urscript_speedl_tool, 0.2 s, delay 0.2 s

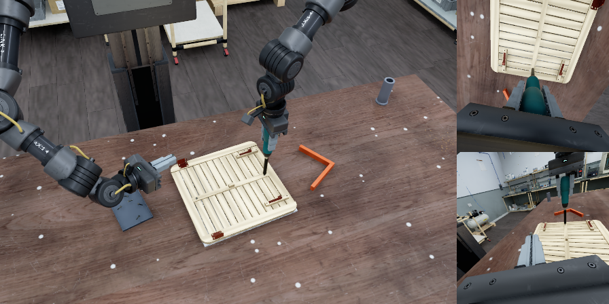R -158 853 741, 71 18 68, 69 0 -72, 2. L 124 831 795, 0 100 0, -36 0 93, 34. Base. Camera 1007, 1 74 67, 100 -1 0

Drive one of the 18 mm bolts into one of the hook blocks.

speedl(in_tool([0.000, 0.000, 0.000, 0.00, 0.00, 0.00]), a=5) # right
rq_move(249) # right
speedl(in_tool([0.002, 0.000, -0.065, 0.00, 0.00, -0.02]), a=5) # left
rq_move(254) # left
set_base([0.000, 0.000, 0.00])
